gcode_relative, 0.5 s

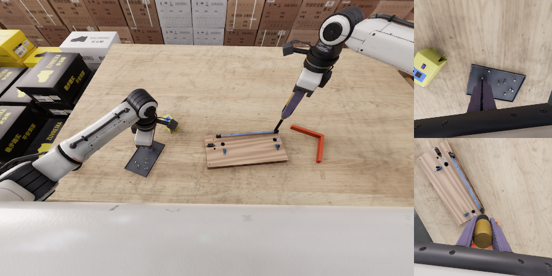R 522 -279 162, 0 0 -100, 87 -50 0, 34. L 438 232 17, 0 21 -98, -100 -2 0, 2. Base. Camera 137 1 594, 52 1 -85, 1 -100 0

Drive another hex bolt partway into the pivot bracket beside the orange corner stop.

T1 G91 G1 X0.0 Y0.1 Z5.1 A0.0 B0.0 C0.0 S24.3
T2 G91 G1 X0.0 Y0.0 Z0.0 A0.0 B0.0 C0.0 S2.9
